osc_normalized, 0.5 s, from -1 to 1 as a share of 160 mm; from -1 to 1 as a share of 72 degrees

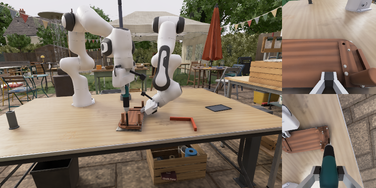R 592 -17 220, 0 1 -100, 92 -40 0, 31. L 395 94 34, -21 -83 -52, -97 24 -1, 0. Camera 1301 -38 380, -96 13 -25, 14 99 -3

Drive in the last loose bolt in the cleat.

[0.000, 0.000, 0.000, 0.000, 0.000, 0.000, 0.46, 0.000, 0.000, 0.000, 0.000, 0.000, 0.000, 1.00]
